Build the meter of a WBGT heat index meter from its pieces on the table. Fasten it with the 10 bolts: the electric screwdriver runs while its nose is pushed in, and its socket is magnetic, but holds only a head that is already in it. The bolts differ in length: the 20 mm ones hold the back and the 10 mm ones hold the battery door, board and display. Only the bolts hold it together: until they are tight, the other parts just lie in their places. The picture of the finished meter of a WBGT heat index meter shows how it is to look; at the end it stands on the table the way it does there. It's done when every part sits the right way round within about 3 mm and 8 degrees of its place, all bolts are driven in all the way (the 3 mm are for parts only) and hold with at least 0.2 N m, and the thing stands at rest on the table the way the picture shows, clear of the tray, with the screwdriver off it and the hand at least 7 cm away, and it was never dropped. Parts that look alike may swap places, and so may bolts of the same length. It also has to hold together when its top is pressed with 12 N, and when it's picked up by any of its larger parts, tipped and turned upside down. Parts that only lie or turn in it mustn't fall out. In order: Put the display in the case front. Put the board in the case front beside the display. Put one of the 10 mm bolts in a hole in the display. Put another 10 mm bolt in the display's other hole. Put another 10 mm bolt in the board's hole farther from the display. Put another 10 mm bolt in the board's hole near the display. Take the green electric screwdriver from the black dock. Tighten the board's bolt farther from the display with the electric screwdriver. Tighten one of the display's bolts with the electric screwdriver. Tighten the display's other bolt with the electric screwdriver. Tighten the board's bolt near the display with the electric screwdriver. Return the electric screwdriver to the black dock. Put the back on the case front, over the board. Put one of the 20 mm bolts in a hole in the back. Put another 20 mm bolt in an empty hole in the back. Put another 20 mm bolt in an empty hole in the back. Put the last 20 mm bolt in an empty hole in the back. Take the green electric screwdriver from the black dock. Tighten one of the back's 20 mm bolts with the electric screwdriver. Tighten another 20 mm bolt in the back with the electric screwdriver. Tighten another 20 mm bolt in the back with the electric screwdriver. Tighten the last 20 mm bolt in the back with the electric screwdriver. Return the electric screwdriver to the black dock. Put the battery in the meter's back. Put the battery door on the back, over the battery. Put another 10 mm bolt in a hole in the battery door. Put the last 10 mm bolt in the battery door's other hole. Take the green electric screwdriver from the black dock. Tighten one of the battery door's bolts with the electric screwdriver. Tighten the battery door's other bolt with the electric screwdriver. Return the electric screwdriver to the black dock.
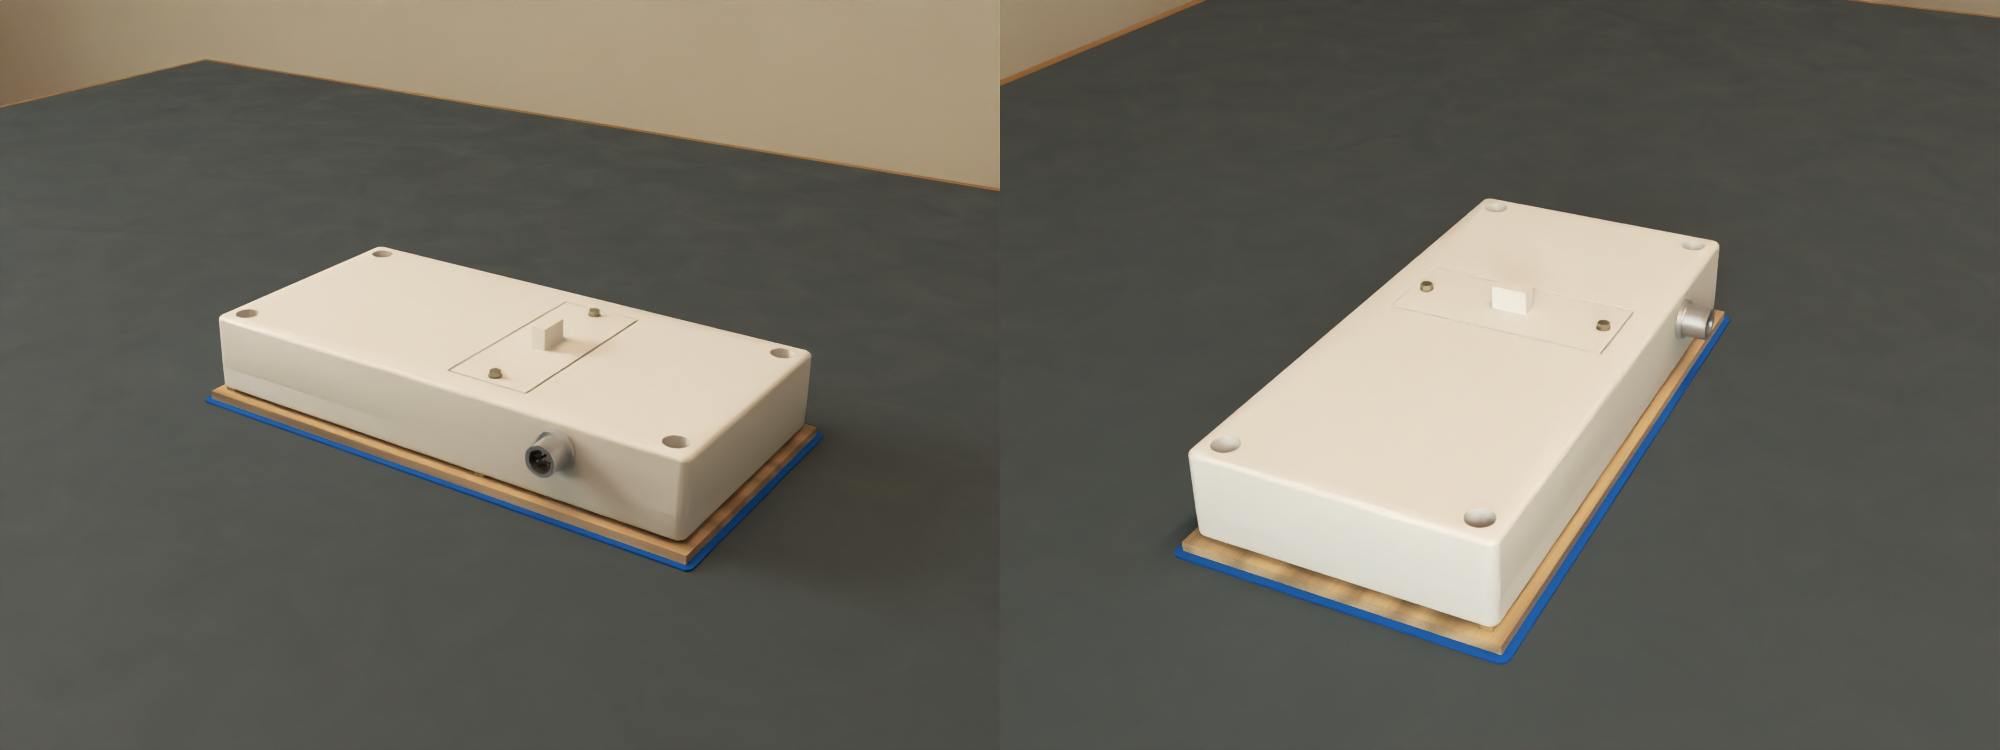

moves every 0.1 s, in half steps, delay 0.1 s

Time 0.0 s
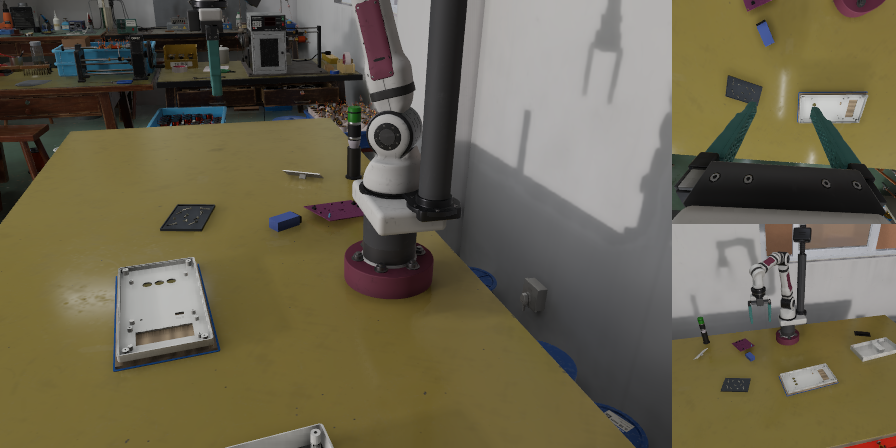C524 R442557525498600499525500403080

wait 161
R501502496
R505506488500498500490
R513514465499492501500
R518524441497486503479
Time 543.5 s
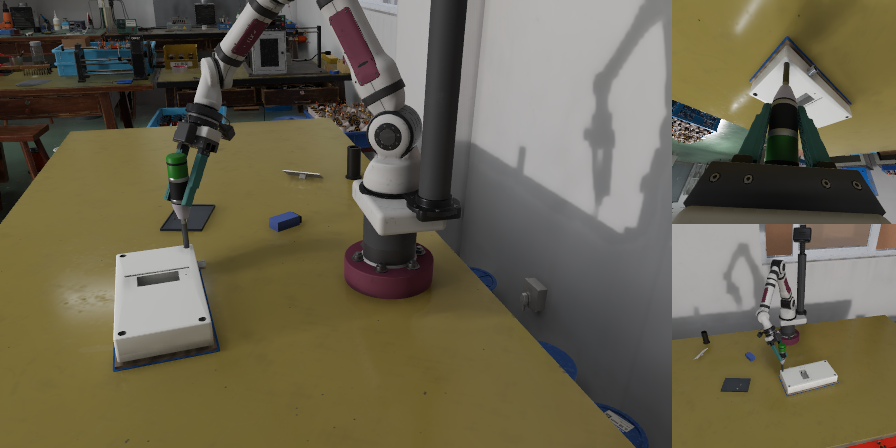C524 R422604494471585456585501447036

hold
hold
hold
hold
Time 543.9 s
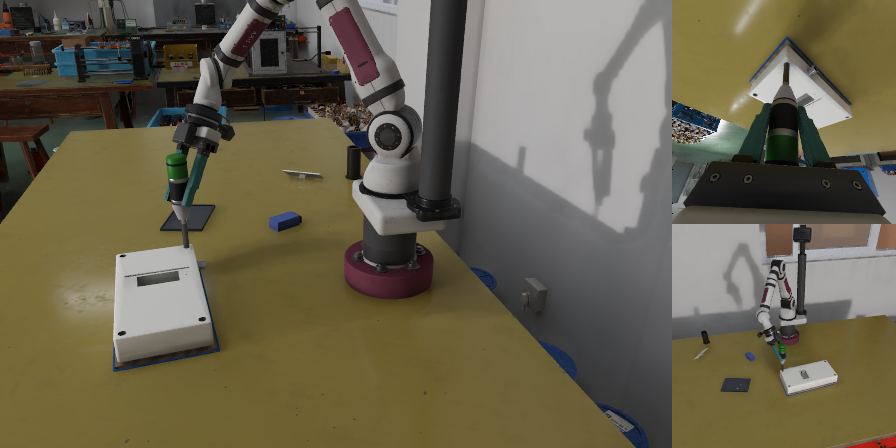C524 R422604494472585456585501447036

R500504500
hold
hold
hold
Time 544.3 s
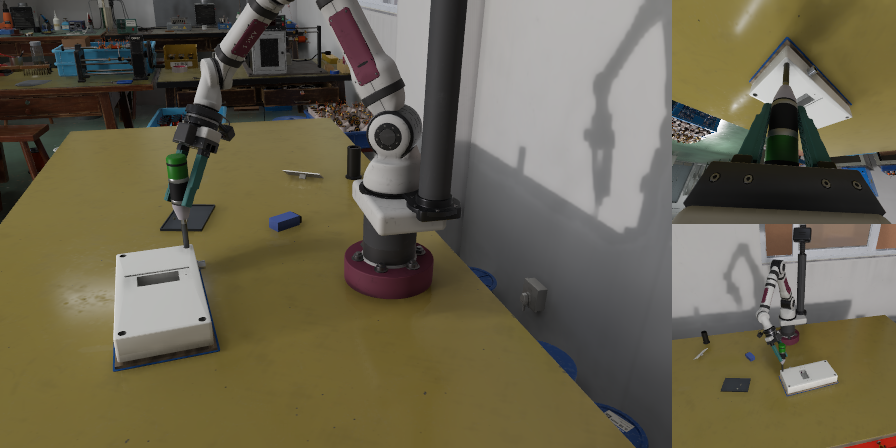C524 R422604494471585456585501447036

hold
R499504499
hold
hold
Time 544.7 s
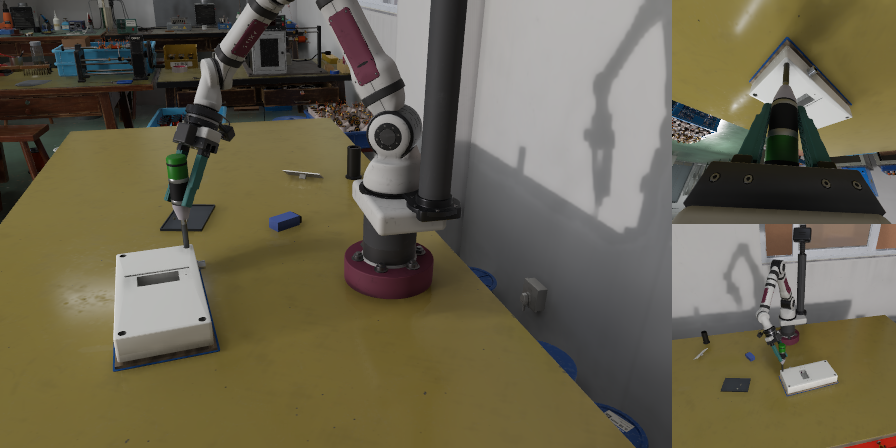C524 R422604494471585456585501447036

R500504500
hold
R500504500
hold
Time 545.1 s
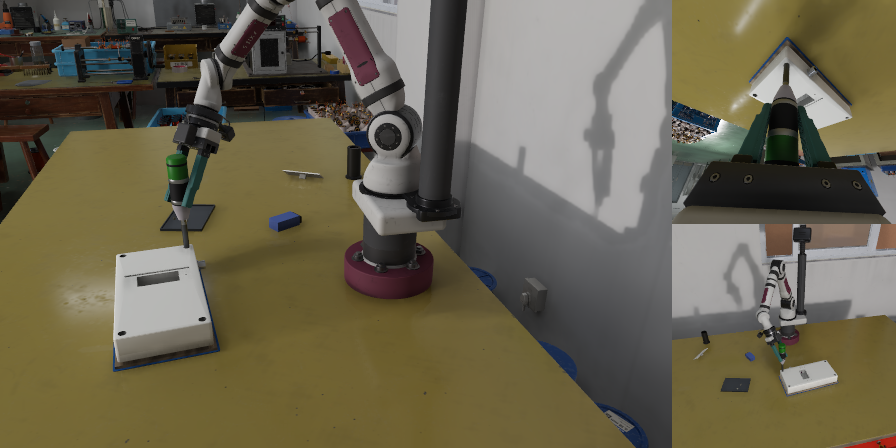C524 R422604494471585456585501447036

hold
R500504500
hold
hold
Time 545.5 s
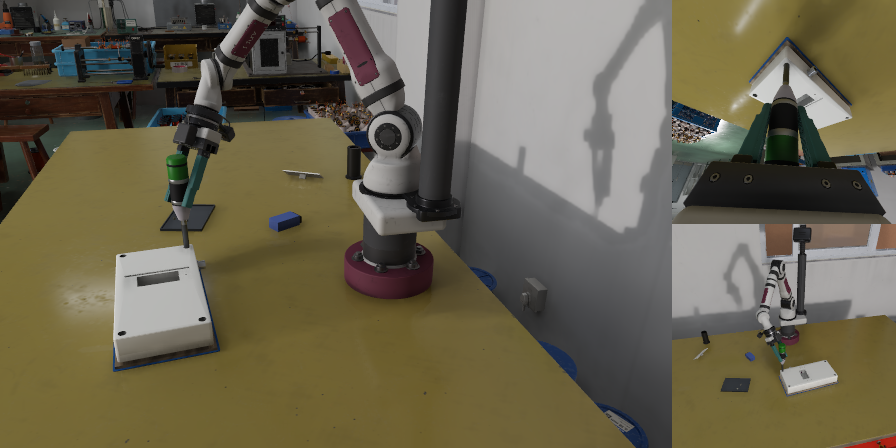C524 R422605494471585456585501447036

hold
R500504500
hold
hold
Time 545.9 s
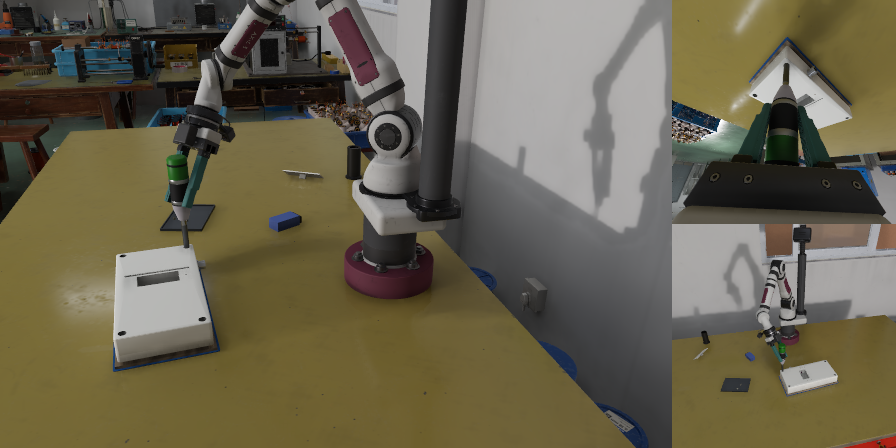C524 R422605494471585456585501447036

R499504499
hold
hold
hold
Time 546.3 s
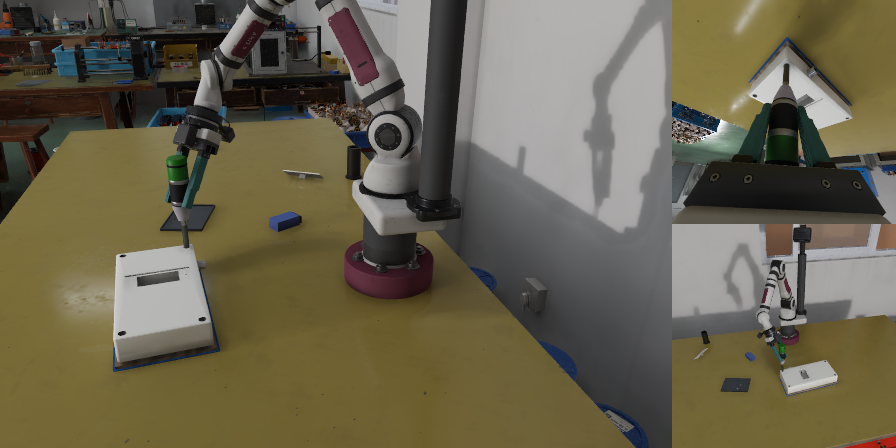C524 R422605494471585456585501447036

hold
hold
hold
hold
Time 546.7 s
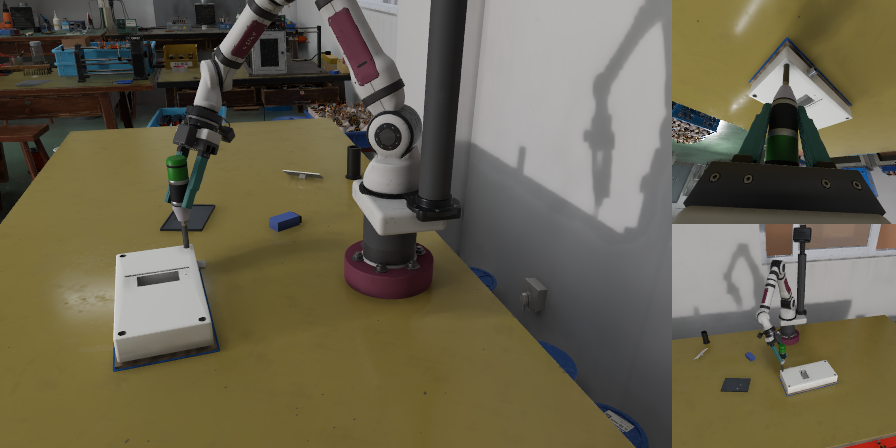C524 R422605494471585456585501447036

R500504500
hold
hold
R500504500
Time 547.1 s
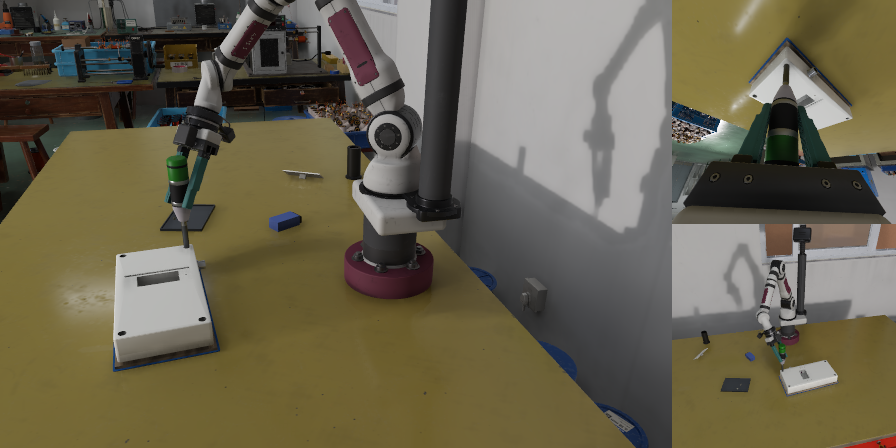C524 R422605494471585456585501447036

hold
hold
R500504500
hold
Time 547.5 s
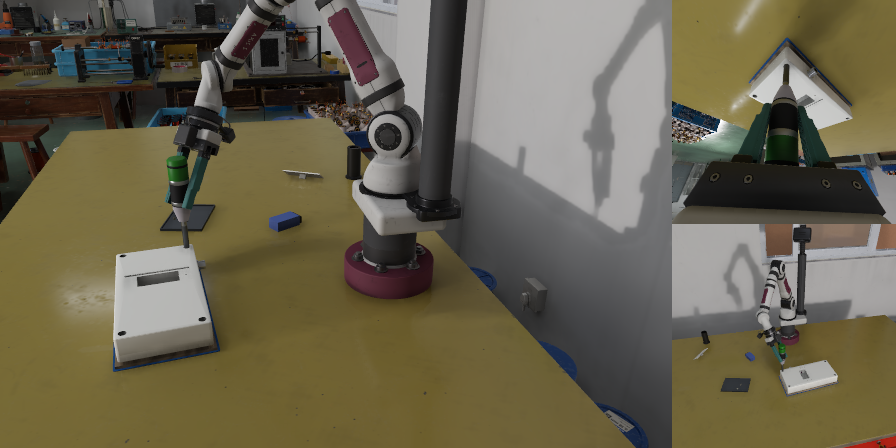C524 R422605494471585456585501447036

hold
hold
hold
R499504499
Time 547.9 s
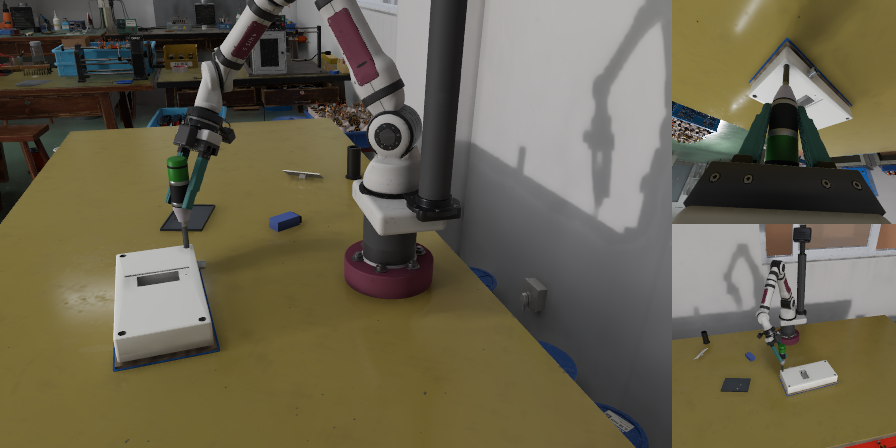C524 R422605494471585456584501446036

hold
hold
hold
R499504499
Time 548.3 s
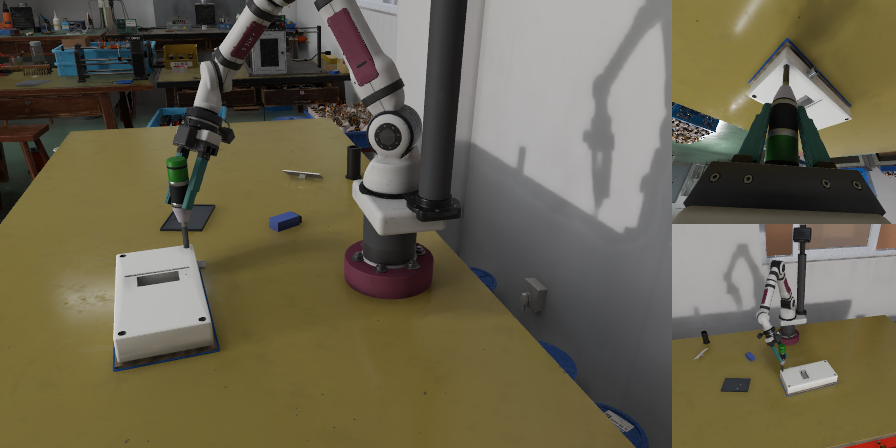C524 R422606494472585456585501448036

hold
hold
hold
hold
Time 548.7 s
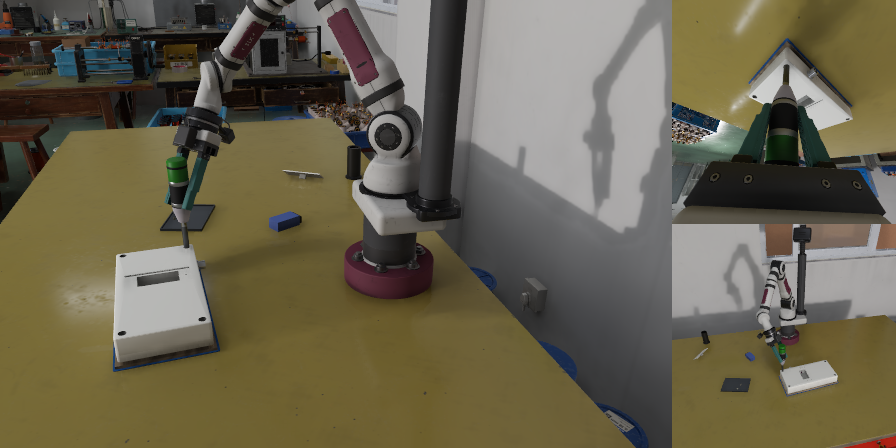C524 R422606494472585456585501447036

R499504499
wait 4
R500504500
hold
R499504499
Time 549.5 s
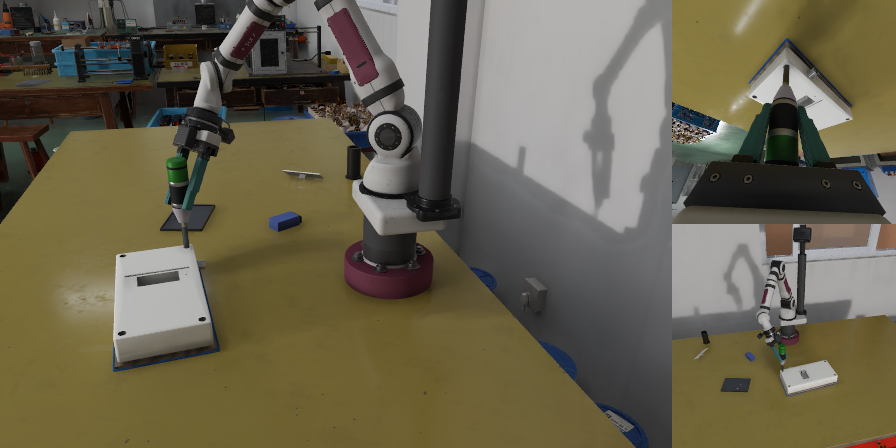C524 R422606494472585456585501447036

hold
hold
hold
R500506500
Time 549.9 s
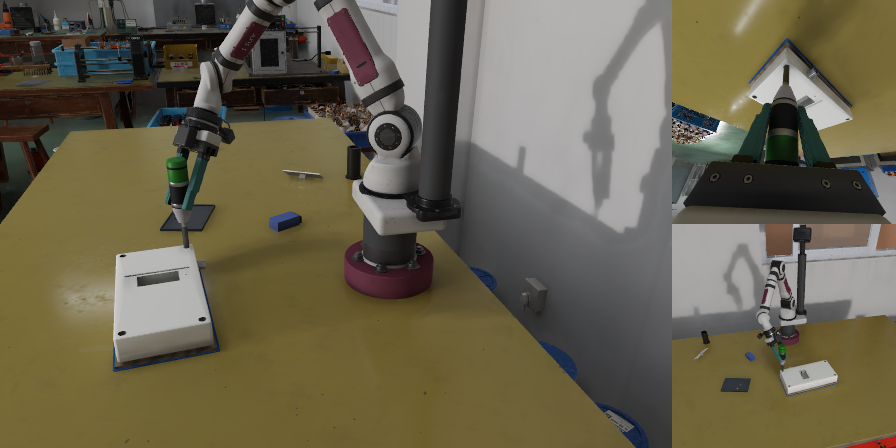C524 R422606494472585456585501447036

hold
hold
hold
hold
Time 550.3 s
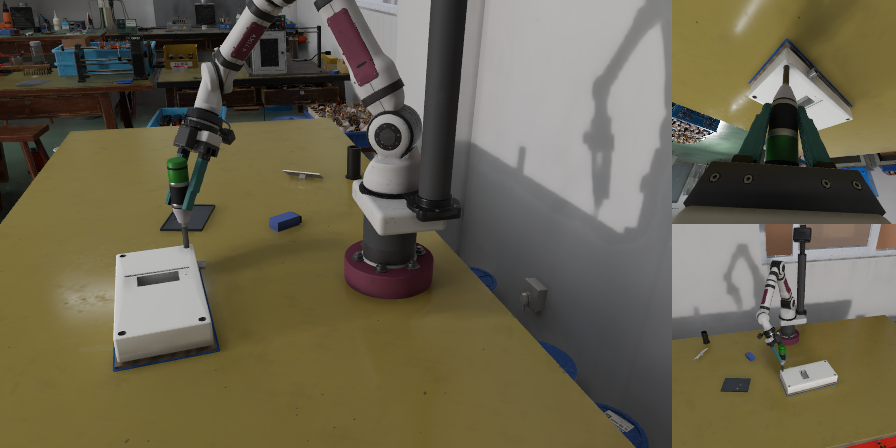C524 R422606494471585456584501447036

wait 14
R499504499
R499502499
R501496499
R501490499
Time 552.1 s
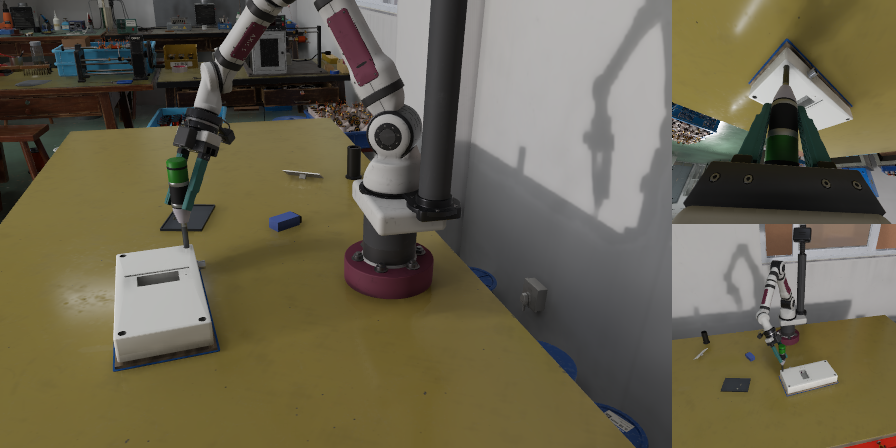C524 R422606494472585456585501447036

R499484499
R499474499
R497462500
R499454501
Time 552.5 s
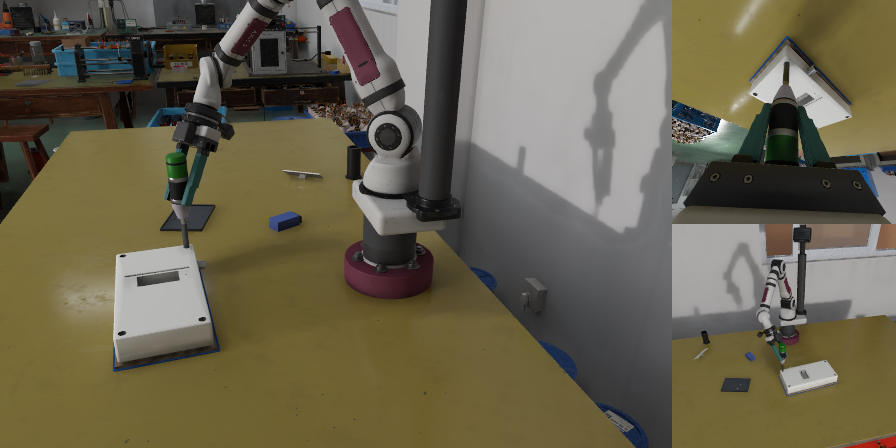C524 R422603494472585456585501447036

R502456504
R508468512500504500500
R515484528500510500500
R529490554500520500500
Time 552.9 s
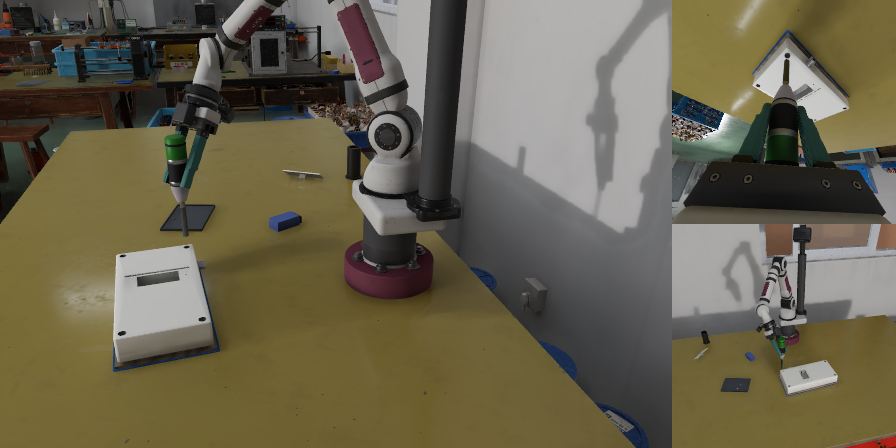C524 R423595495471585456584501446036

R543492577500528500500
R552492591500532500500
R557494595501534499500
R557494598501534499500
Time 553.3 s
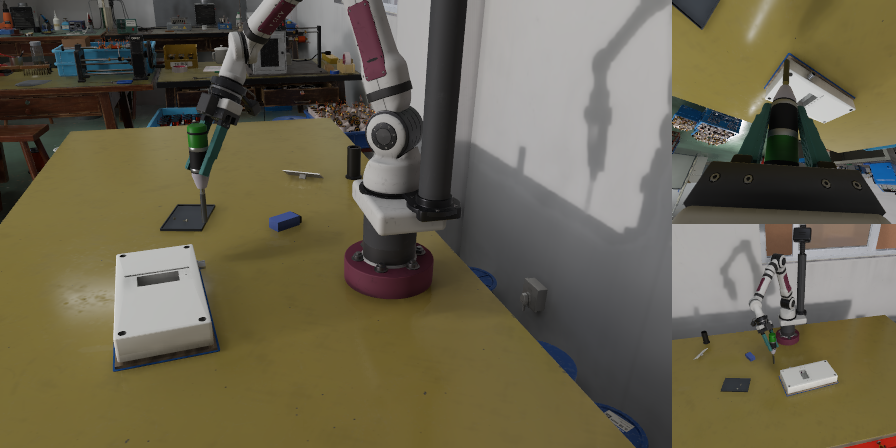C524 R431593510462584462573501431036

R557494598501536499500
R557492598500536497500
R558494599501536496500
R558494599503536497500
